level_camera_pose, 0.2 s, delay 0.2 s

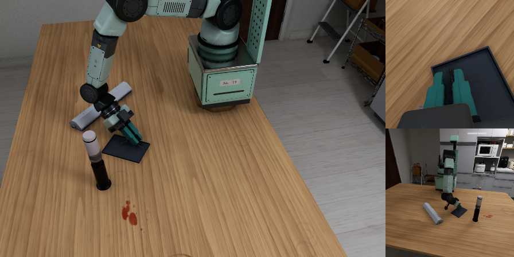R -190 824 789, 60 72 -34, -49 0 -87, 13. Camera 859, 1 70 72, 100 -2 0
R452706447560572466451500413013

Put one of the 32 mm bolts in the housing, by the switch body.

R453708447562571465451500413013
